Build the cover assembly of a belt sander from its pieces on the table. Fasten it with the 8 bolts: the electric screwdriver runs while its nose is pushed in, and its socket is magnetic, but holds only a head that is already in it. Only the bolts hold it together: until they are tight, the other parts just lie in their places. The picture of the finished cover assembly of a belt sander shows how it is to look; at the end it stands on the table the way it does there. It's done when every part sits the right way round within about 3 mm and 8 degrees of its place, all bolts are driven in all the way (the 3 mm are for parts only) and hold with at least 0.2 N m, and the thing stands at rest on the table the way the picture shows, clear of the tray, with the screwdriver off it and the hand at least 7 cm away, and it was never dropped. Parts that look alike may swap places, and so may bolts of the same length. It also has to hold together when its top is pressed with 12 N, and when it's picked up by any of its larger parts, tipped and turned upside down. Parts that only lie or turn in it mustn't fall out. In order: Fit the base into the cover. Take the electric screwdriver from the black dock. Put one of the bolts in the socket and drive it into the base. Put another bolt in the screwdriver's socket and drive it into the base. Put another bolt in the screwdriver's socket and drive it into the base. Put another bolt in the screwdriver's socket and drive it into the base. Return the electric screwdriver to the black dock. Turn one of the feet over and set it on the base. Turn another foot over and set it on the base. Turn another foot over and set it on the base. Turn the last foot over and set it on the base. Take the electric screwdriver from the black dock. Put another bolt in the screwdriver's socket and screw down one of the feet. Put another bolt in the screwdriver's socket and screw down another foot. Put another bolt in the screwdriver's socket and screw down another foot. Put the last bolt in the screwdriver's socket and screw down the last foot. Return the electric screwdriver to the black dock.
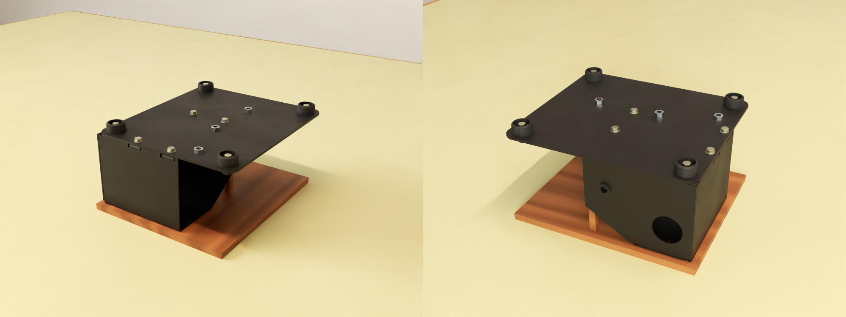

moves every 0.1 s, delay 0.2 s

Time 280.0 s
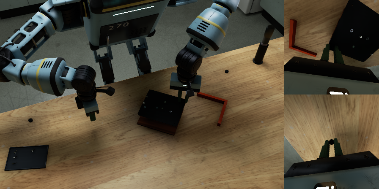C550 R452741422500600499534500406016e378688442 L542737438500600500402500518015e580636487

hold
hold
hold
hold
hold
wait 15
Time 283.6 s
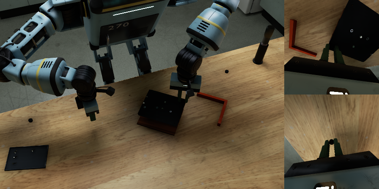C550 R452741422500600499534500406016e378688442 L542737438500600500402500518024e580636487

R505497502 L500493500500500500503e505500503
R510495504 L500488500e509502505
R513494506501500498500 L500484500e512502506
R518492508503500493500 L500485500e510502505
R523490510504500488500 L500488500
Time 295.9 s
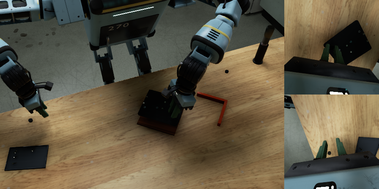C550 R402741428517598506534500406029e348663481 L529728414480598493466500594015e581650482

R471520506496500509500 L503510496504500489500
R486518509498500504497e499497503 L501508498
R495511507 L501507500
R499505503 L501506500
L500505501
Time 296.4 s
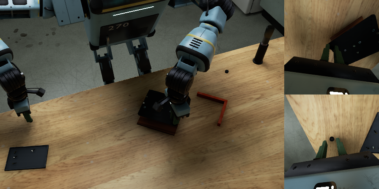C550 R386751430499600500534500406030e348656484 L531733411500600500466500594015e567652475

hold
L500500500
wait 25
L500501501
L501503501
L501504501
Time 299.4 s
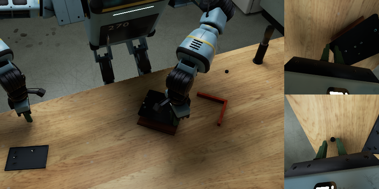C550 R386751430499600500534500406030e348656485 L531735412500600500466500594015e567653475

L501504501
L500503500
L500503500
L500503500
L500500500
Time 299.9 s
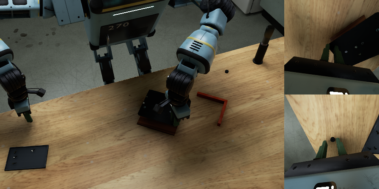C550 R386751430499600500534500406030e348656485 L531737412500600500466500594015e567654475

hold
hold
hold
hold
hold
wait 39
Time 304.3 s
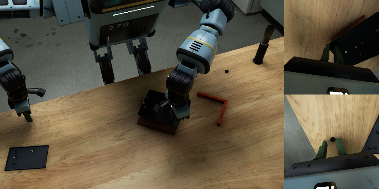C550 R386751430499600500534500406030e348656485 L531737412500600500466500594015e567654475

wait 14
R500502499
R500504498
R500505497
R500505497
R500505498
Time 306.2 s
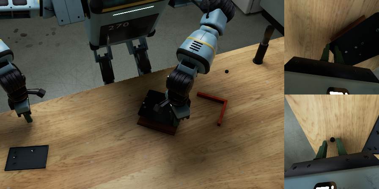C550 R386752430499600500534500406030e348657484 L531737412500600500466500594015e567654475

R500505499
R500506500
R500506500
R500505500
R500505500
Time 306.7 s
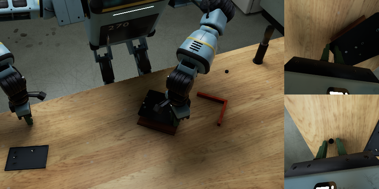C550 R386755429499600500534500406030e348659483 L531737412500600500466500594015e567654475

R500505500
R500500500
hold
hold
hold
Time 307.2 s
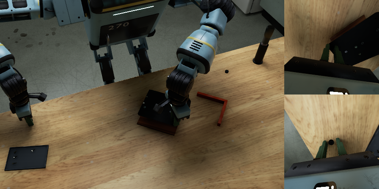C550 R386756429499600500534500406030e348660482 L531737412500600500466500594015e567654475

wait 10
R500499500
R500497500
R500497500
hold
hold
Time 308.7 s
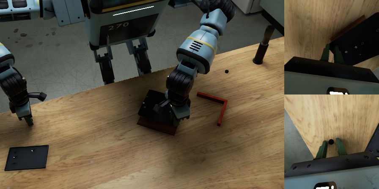C550 R386756429499600499534500406030e348660482 L531737412500600500466500594015e567654475

hold
hold
R500500500501500500479
hold
hold
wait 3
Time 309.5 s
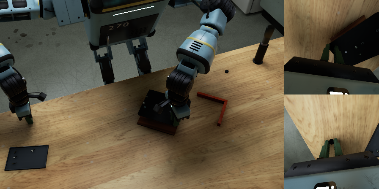C550 R386756429499600500534501406016e348660482 L531737412500600500466500594015e567654475

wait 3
R500499500
R500496500
R500491500
R500481500
R500472500
R500470500
R500475500
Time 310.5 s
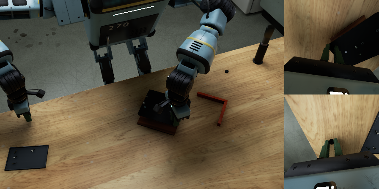C550 R385749429499600500534501406015e348657484 L531737412500600500466500594015e567654475

R500487500
hold
hold
hold
hold
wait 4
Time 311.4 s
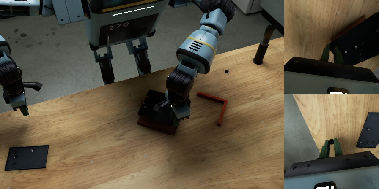C550 R385741429499600500534501406016e348652487 L531737412500600500466500594015e567654475

hold
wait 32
L500500500500500500515
L500500500500500500508
R501500500
R508498501 L500497500
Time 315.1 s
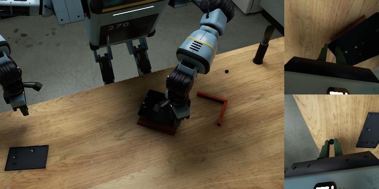C550 R385741429499600500534501406016e348652487 L531737412500600500466500594027e567654475

R517497502 L500492500500500500503
R529495504500500499500 L500486500
R540493505501500497500 L500483500
R550491507503500492500 L500483500
R555490508505500487500 L500484500
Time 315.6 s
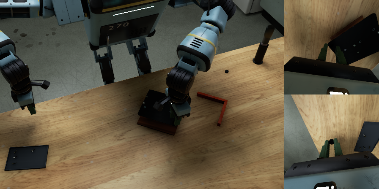C550 R395739430500600500534500406015e348654485 L531732412500600500466500594026e567652475

R556489508507500483500 L499479500498500504500
R557489508507500481500 L498471500496500510500
R558488508508500479500 L497462499495500514500
R559487508508500478500 L496458499494500517500
R558487508508500478500 L495455500493500519500e529490520
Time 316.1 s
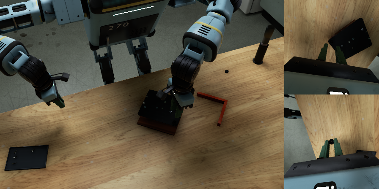C550 R426733434528595510534500406016e349672476 L531719412490599496466500594026e572647479

R558487509509500477500e514534483 L496456504492500520500
R558487509509500477500 L497462516492500521500
R559486509509500476500 L498470528492500522500
R558485509509500476500 L499480536491501523500
R556485509509501477500 L500488541491501524500e549521544
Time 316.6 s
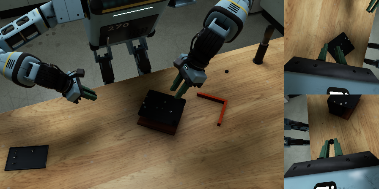C550 R458726438565572524534500406016e356692466 L529697417455587483465500594026e590643490

R555484508508501477500 L500493543492500524500
R554484507508500478500 L500496543492500523503
R554485508508500479500 L500503542492501523500
R554485507508501480500 L500509540491501523495
R551487508507501481500 L500520533492500523500e519550538
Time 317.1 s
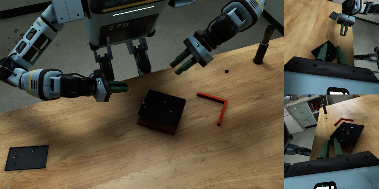C550 R486718441587538532534500406016e372715459 L529691437425560472466500594029e616655514

R545490510506500483500e541532504 L499530524492500522500e510548528
R534493509505500488500 L495536511493501520500e502548513
R524496507503501492500 L491537501493500518500e496549501
R512502504 L484533495494500516500
R503500501500500499500 L478518492495500513500
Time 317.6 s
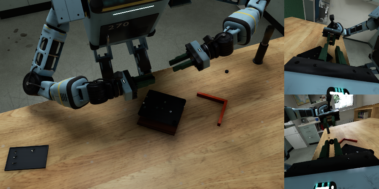C550 R512711446594504534534500406015e394732459 L529702452408520467466500594024e625680531

L479507492497500507500e489524485
L484503494
L491501497
L497501499500500500500
hold
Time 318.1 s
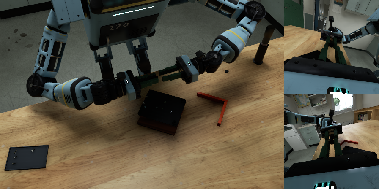C550 R515712447594500534534500406015e397735459 L518711448406500466466500594024e620698525

hold
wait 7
L500500500500500500503
L498500499
L496500498500500500495
L495500498
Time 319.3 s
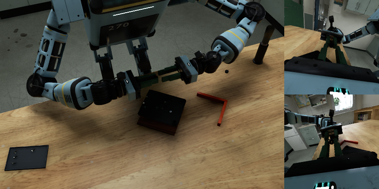C550 R515712447594500534534500406015e397735459 L518711448406500466466500594027e619699525

L496500498
L496500498
L495500497
L495500498
L496500498
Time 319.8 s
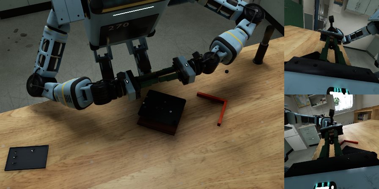C550 R515712447594500534534500406015e397735459 L516711447406500466466500594022e618699523

L500500500
L501500501
hold
hold
hold
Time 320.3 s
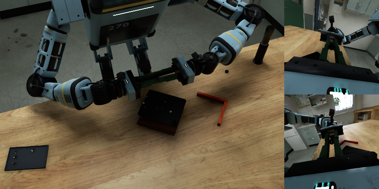C550 R515712447594500534534500406015e397735459 L515711447406500466466500594022e618699522

hold
L500500500500500500487
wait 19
R500500500500500500514
R500500500500500500513
hold
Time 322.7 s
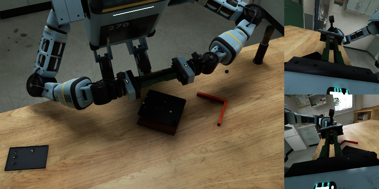C550 R515712446594500534534499406015e397735459 L515711447406500466466500594015e618699522

hold
R497500499
R492500497
R491500497
Le498511504
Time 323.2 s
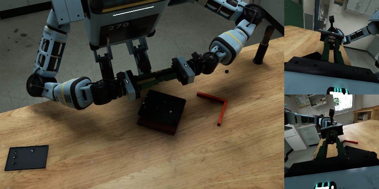C550 R515712446594500534534500406028e396735459 L515711447406500466466500594015e618699522

Le496518506
R500500500 Le495519506
L500500500e494519506
Le493519506
Le492519506
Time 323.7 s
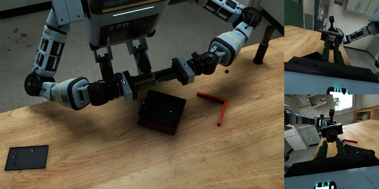C550 R512712446594500534534500406028e395735460 L515711447406500466466500594015e617705524

Le491520506
Le490521506
Le489523506
R499500499 Le488522505
R490500495 L502500501
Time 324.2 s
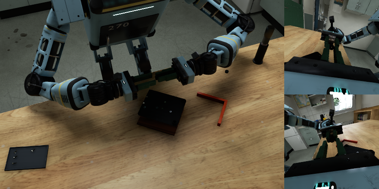C550 R512712446594500534534499406028e395735460 L515711447406500466466500594015e612716528

R480500492 L504500502
R479500492 L502501501
R482500493 L499501501
R477500491 L497503500502500496500
R469500488 L496505500504500491500
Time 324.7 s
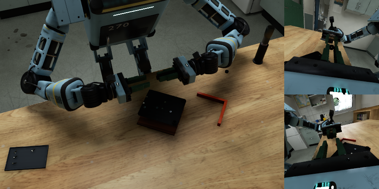C550 R505712443594500534534500406028e390734462 L516711447406500466466500594015e610722530

R461499485 L495506500505500487500
R457500483 L494508501506501484500
R455500482 L495509501507500482500
R456500483 L495510502508500480500
R459500485 L495511502508500479500
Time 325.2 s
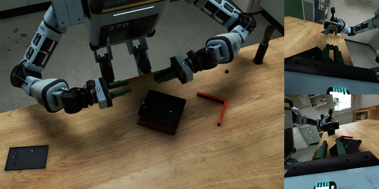C550 R487712436594500533533500406028e379729467 L514714447408520467466500594015e614711524

R465500487 L494511502509500478500
R474501490 L493511501509500477500
R483501493 L494512501509500477500
R491500496 L494513502509500477500
L495512503509500477500
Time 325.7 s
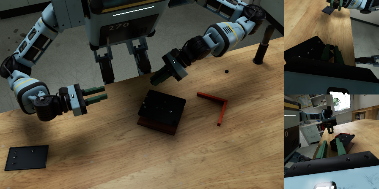C550 R466712429594500534534500406028e369724472 L510720448424559473467500594015e614692510

L497511503509499477500
L498511503509500477500
L498510502508500478500
L499510502508500479500
L501509503508500481500
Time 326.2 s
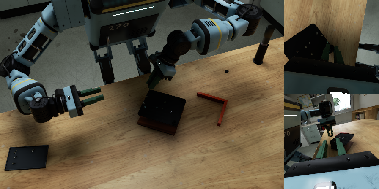C550 R464712428594500534534500406028e369723472 L508726450453587483466500594015e602679492

L502507503507500482500
L503506502506500483500e472484482
Re499498499 L502506501506500485500
L501505501504500491500
L500504500
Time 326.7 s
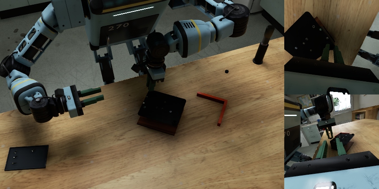C550 R464712428594500534534500406028e369724472 L509732451492600497466500594015e586670480

L501506501
L500503500
hold
hold
hold
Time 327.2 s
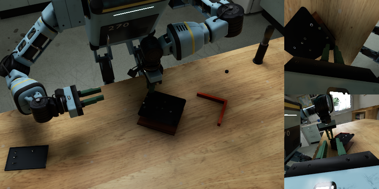C550 R464712428594500534534500406028e368723472 L509734451500600500466500594015e581669478

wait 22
L501502500
L502503500
L502503500
L501503500
L500504500
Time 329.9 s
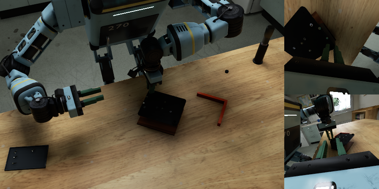C550 R464712428594500534534500406028e368723472 L509735451500600500466500594015e582669478

L500504500
L500504500
L500500500
hold
hold
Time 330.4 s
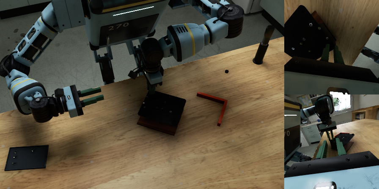C550 R464712428594500534534500406028e368723472 L510736451500600500466500594015e582670478

hold
hold
hold
hold
hold
L501501500
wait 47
L500501500500500500515
L500501500500500500508
hold
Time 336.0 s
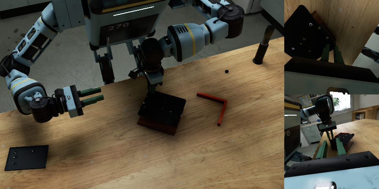C550 R464712428594500534534500406028e368723472 L510736451500600500466500594015e582670478

hold
L500499500
L500496499
L500491499500500500503
L500486500
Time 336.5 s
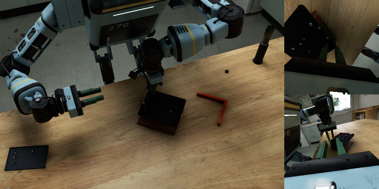C550 R464712428594500534534500406028e368723472 L510736451500600500466500594023e582670478

L501484501
L507489504
L515497508
L525501514
L534501519
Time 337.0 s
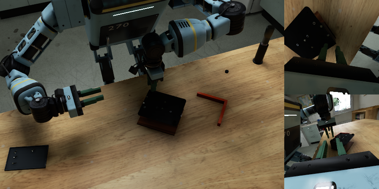C550 R464712428594500534534500406028e368723472 L511730452500600500466500594026e583667479

L541500522
L545500524500500499504e538497534
L546501524
L546501524
L546501524501500500497
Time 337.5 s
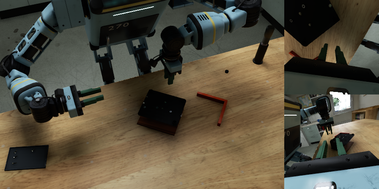C550 R464712428594500534534500406028e368723472 L531730461500600500466500594030e601667492

L546500524e531500550
Re500501499 L546499525
L545500524
L545501524e518504554
L546499523
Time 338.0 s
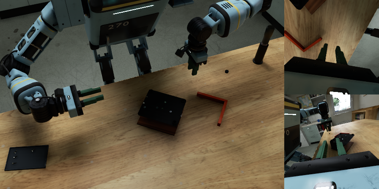C550 R464712428594500534534500406028e369722472 L557730474500600500466500594027e620668518

L546500524500500499505
L546500524
L546501525
L545504524
L539514521
